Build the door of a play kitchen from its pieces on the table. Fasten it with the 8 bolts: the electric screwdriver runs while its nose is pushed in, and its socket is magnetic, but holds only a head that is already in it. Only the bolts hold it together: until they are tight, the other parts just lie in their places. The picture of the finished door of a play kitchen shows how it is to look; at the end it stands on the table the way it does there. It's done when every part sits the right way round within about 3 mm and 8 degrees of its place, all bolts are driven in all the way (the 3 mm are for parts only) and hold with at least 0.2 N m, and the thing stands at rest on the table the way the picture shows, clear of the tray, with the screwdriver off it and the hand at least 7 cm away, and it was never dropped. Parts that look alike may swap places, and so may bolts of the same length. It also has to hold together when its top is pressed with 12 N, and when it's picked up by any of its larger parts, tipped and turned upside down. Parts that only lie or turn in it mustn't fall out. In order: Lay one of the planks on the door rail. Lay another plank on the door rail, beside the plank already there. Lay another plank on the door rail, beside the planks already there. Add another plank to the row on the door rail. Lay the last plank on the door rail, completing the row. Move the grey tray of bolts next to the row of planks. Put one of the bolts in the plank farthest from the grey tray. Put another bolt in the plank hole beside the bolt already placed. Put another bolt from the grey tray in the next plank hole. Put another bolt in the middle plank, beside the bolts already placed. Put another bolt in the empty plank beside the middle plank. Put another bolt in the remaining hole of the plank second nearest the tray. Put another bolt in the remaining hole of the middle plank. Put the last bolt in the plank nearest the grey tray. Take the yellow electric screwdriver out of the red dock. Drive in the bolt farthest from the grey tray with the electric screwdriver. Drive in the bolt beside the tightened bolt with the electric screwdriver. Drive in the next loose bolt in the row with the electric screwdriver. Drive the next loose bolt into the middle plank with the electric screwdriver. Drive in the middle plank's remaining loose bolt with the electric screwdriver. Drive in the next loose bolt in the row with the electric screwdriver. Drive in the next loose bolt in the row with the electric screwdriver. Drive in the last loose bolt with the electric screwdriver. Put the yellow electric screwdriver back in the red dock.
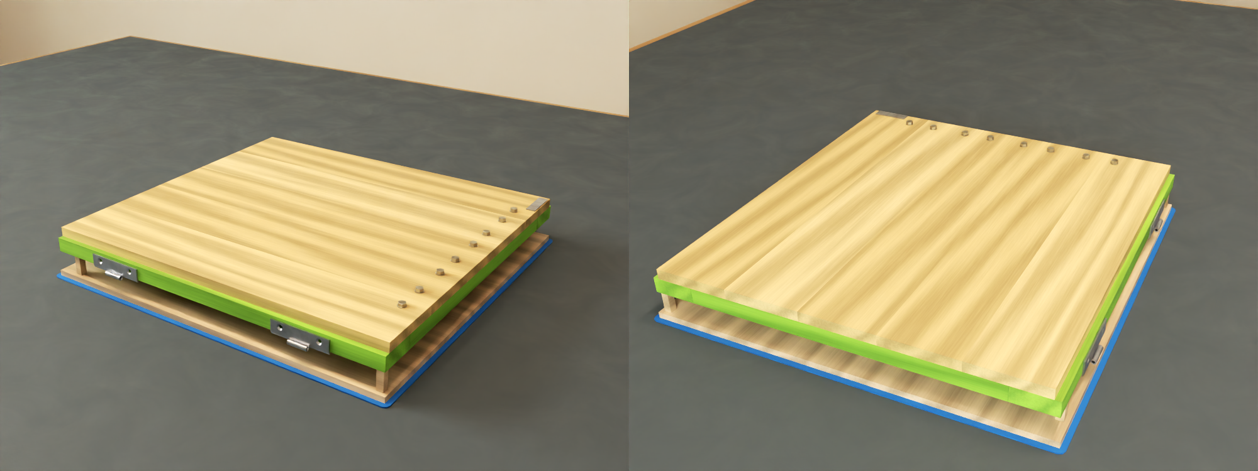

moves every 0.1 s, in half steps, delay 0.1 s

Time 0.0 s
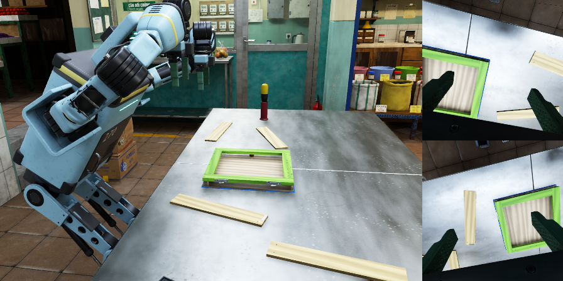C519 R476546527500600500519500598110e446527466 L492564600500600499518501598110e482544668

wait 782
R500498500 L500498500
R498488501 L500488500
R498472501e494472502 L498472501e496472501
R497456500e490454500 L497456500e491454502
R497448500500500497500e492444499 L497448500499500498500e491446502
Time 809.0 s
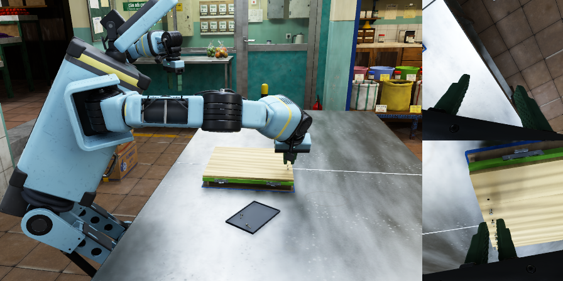C519 R565617528505585552400500508013e506551451 L458573639500600500442500581066e396536681

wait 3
B500500499
B499500492
B497500482
B495501470
B493501460
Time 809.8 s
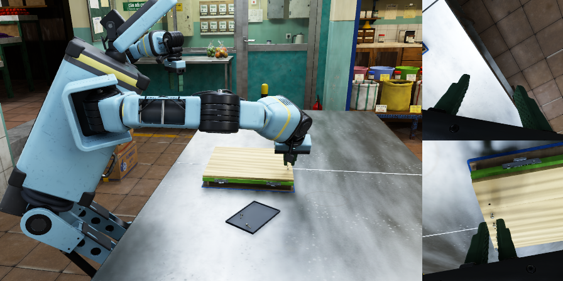C519 R565617524506585552401500511013e503551448 L460573637500600500444500583066e399536680

B492501450
B491501441
B490502434
B489502429
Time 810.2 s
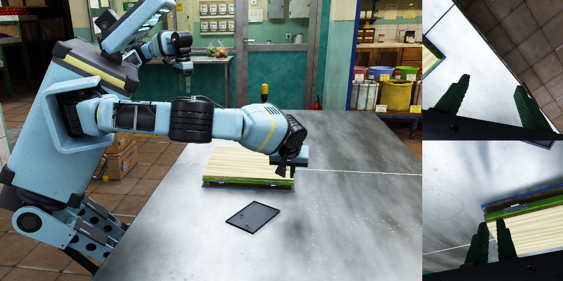C519 R558617497514585551403500525013e486551432 L471573625500600500456500590066e417536677

B488502426
B488502423
B488502422
B488502424
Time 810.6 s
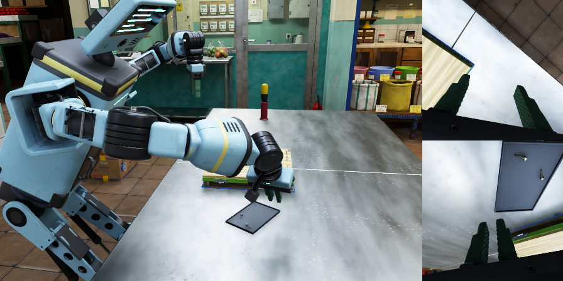C519 R540617460525585546411500546013e455551412 L484573604500600501478499598066e444536666

B489502427
B489502432
B490502438
B492501446
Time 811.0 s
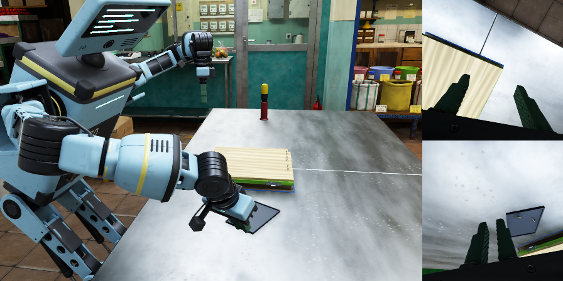C519 R514617427535585540424500565013e421551400 L493573580500600501500499600066e467536650

B493501455
B495501465
B496501476
B498500487
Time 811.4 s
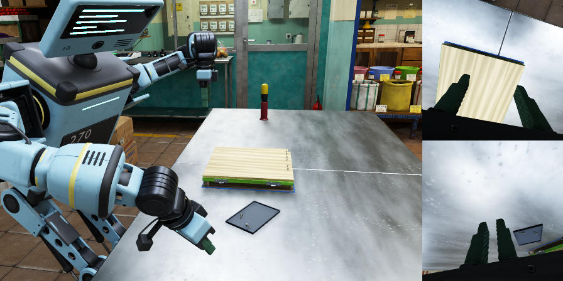C519 R495617410540585534434500575013e398551396 L495573564500600501514499599066e479536637

hold
hold
hold
hold
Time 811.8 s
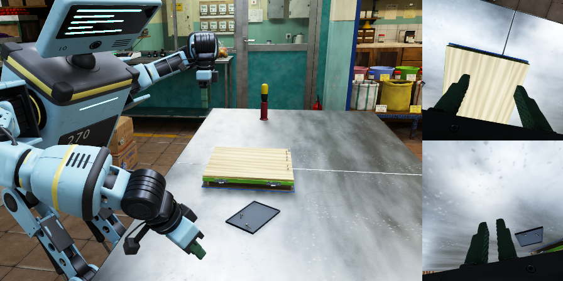C519 R491617408541585534436500577013e395551396 L495573562500600501517499599066e481536635

hold
hold
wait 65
L500502497500498500492
L503506488497494502500
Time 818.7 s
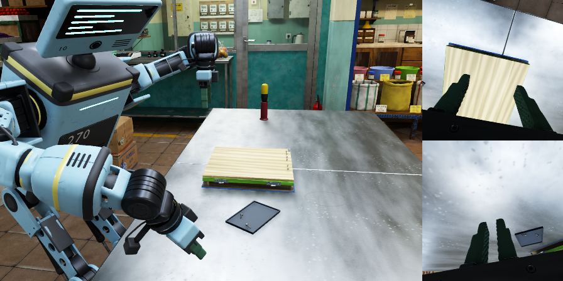C519 R491617408541585533436500577013e395551396 L495573562500600500517500599066e481536635

L506514475492490503486
L511526459488482504500
L517536442485472506492
L520542427482466509500
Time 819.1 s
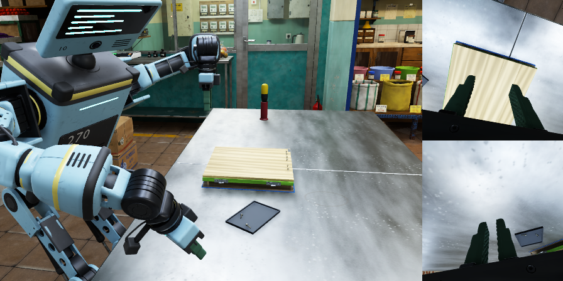C519 R491617408541585533436500577013e395551396 L496576556498600495508505600052e483537633

L523546418481462512493
L523548415480460513500e525512461
L523548415478462514492
L522548413478462517500
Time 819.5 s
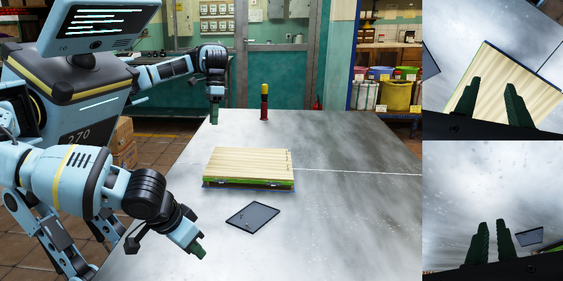C519 R491617408540585533436500577013e395550396 L501586539493598481480518596037e488540625

L522548413479462518495
L522546416482462519500
L522548416481462522500e519526456
L522548416481464522500
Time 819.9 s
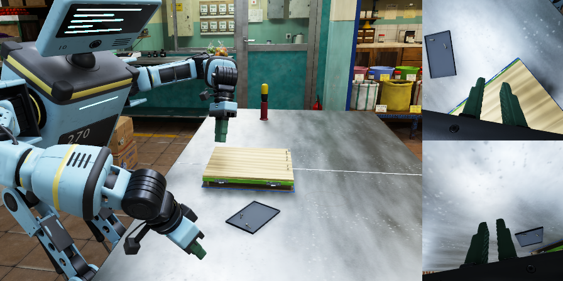C519 R491617408540585533436500577013e395550396 L506597521488593464451526583024e494546615

L522546416482466523500
L522546416482466526500
L523546415482466526500
L523546415483468528500
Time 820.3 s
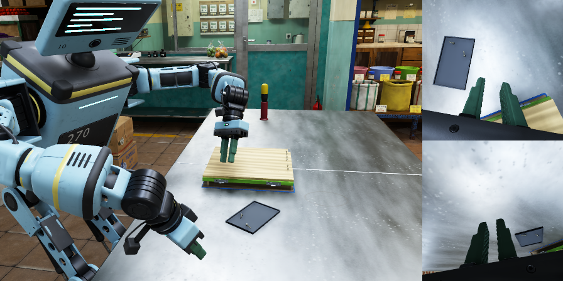C519 R491617408540585533436500577013e395550396 L511607502484584449426524563024e498553604

L522544416483468530500
L524544419483470530500e503550440
L522546423484472529500
L517548437489478526500
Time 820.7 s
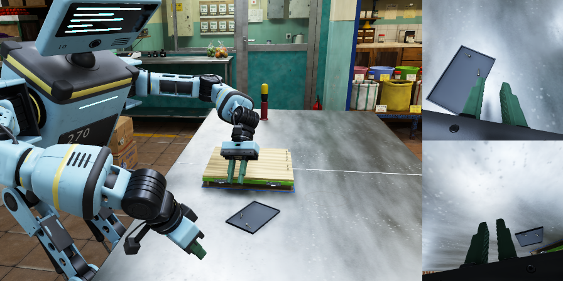C519 R491617408541585533436500577013e395550396 L516617484480573435410512542024e499564590

L513544450492484519500
L508544471493490510500
L505536486496494505500
L502526496
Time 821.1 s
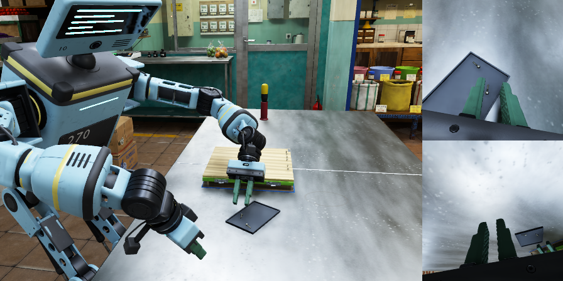C519 R491617408541585533436500577013e395550396 L519628473478565428404500530024e497575580

L499514498
L500508500
hold
hold
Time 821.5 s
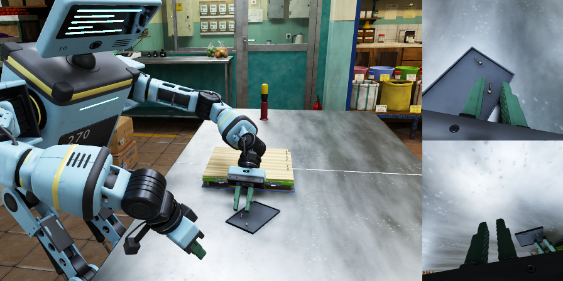C519 R491617408541585533436500577013e395551396 L519632473478565427404500528024e496577579

hold
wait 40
L500500500500500500487
L500504497500498500500
L502508496
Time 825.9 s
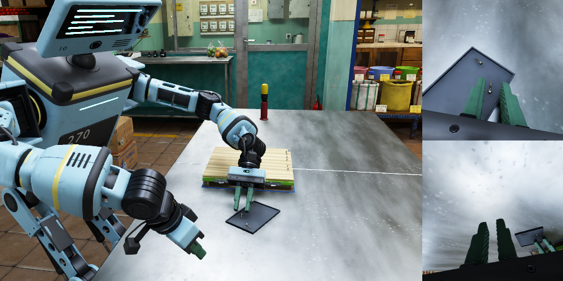C519 R491617408541585533436500577013e395551396 L519632473478565427404500528015e496577579

L502510496500498500500
L502508499
L500508500
L500508500
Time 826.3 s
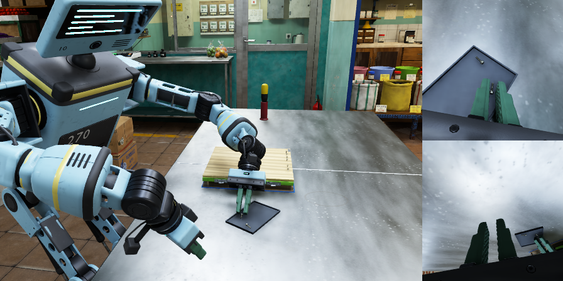C519 R491617408541585533436500577013e395551396 L520633472479565427404500527011e496578578

L500506500
L500504500
L500504500
hold
L500500500
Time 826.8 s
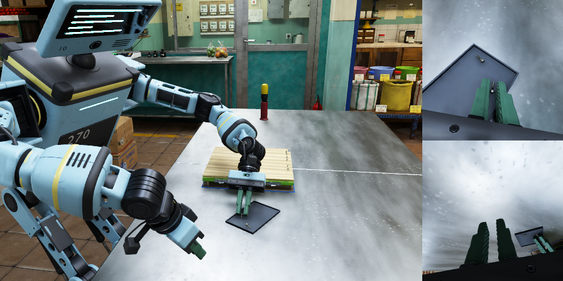C519 R491617408541585533436500577013e395551396 L520634472479565427404500527011e496579578

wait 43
L500500500500500500490
hold
hold
hold
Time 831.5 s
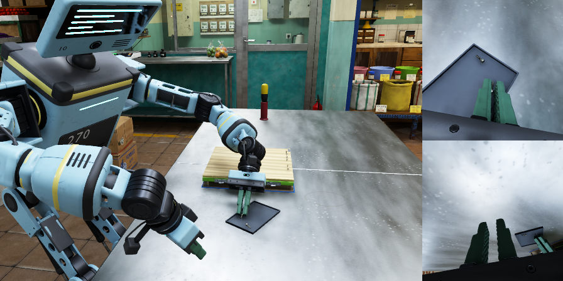C519 R491617408541585533436500577013e395551396 L520634472479565427404500527006e496579578

L500498500
L500494500
L502488503499500498500
L503478508501502494500
L510466517503504488500
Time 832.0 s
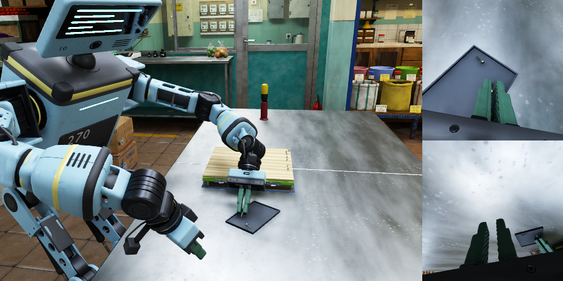C519 R491617408541585533436500577013e395551396 L520633473480565427404501527006e496578579

L522454529507508480500
L532450546511512469500
L543452563516516458500
L551456574521520452500
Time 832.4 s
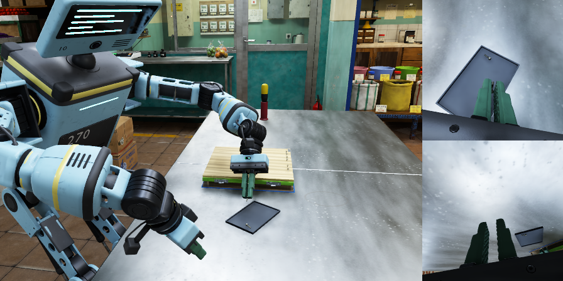C519 R491617408541585534436500577013e395551396 L525623480488573432408517534006e499569584

L555460579524524449500
L554464582527526450500
L554472585530528450500e497444535
L555478583534528452500
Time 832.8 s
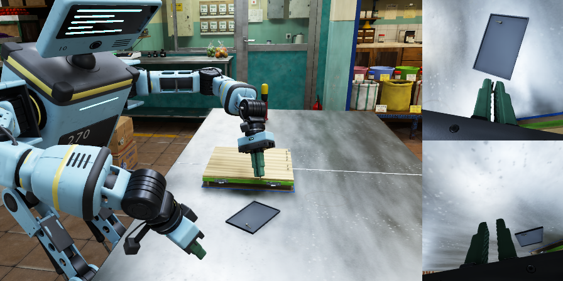C519 R491617408540585534436500577013e395551396 L537614498508585448428541556006e499557594

L557484582536530455500
L557494585539530458500
L557496585540530460500
L557504585542530463500
